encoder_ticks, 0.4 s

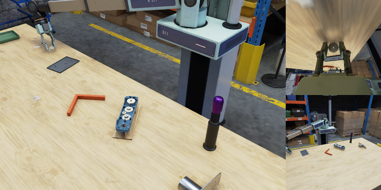R joints 63 81 200 201 14 -101 -145, 448 -664 26, 6 42 -91, -99 13 0, 35. Torso joints 640. Base. Camera 1170 742 753, -59 -56 -58, -69 73 0
2765,2967,200,201,2210,894,397,35,640,0,0,2048

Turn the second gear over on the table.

2765,2969,200,201,2196,913,394,31,640,0,0,2048
